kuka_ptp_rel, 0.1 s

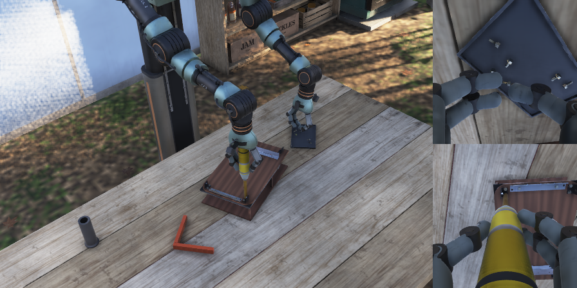R joints 45 -4 36 -2 -82 161, 626 -195 979, -1 2 -100, -93 -37 0, 27, tips 0 -23 145, 12 22 147, -12 21 147. L joints 14 5 49 17 -67 170, 434 241 789, -5 -18 -98, 100 -4 -4, 6, tips 0 12 129, 12 -11 131, -12 -11 130. Torso joints 943. Base. Camera 1531 -920 2012, -64 44 -63, 62 78 -8

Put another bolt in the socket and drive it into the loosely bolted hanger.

R: PTP_REL {A1 0.51, A2 0.02, A3 -1.31, A4 0.04, A5 0.79, A6 0.02}
R: GRIP(25.0)
L: PTP_REL {A1 0.04, A2 0.00, A3 -0.07, A4 -0.01, A5 0.02, A6 0.00}
L: GRIP(5.9)
